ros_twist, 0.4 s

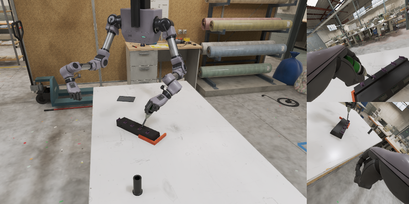R 578 -229 143, 0 0 -100, 50 87 0, 0, tips 15 41 108, 21 49 109, 5 44 70, -11 41 62, -27 38 56. L 568 321 176, 20 -35 -91, -87 36 -33, 29, tips 15 -24 124, 22 -68 125, 5 -67 125, -12 -43 56, -28 -40 51. Base. Camera 1635 781 831, -83 -34 -45, -39 92 2

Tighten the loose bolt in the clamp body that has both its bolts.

right_twist: {linear: {x: 0.000, y: 0.000, z: 0.000}, angular: {x: 0.00, y: 0.00, z: 0.00}}
right_gripper: {position: 0.000}
right_thumb: {thumb_x: 0.000, thumb_y: 0.000, thumb_z: 0.000}
right_index: {index_x: 0.000, index_y: 0.000, index_z: 0.000}
right_middle: {middle_x: 0.000, middle_y: 0.000, middle_z: 0.000}
right_ring: {ring_x: 0.000, ring_y: 0.000, ring_z: 0.000}
right_little: {little_x: 0.000, little_y: 0.000, little_z: 0.000}
left_twist: {linear: {x: 0.000, y: 0.000, z: 0.000}, angular: {x: 0.00, y: 0.00, z: 0.00}}
left_gripper: {position: 0.014}
left_thumb: {thumb_x: 0.000, thumb_y: -0.006, thumb_z: -0.004}
left_index: {index_x: 0.000, index_y: 0.003, index_z: -0.001}
left_middle: {middle_x: 0.000, middle_y: 0.000, middle_z: -0.001}
left_ring: {ring_x: 0.000, ring_y: 0.000, ring_z: 0.000}
left_little: {little_x: 0.000, little_y: 0.000, little_z: 0.000}
cmd_vel: {linear: {x: 0.000, y: 0.000}, angular: {z: 0.000}}
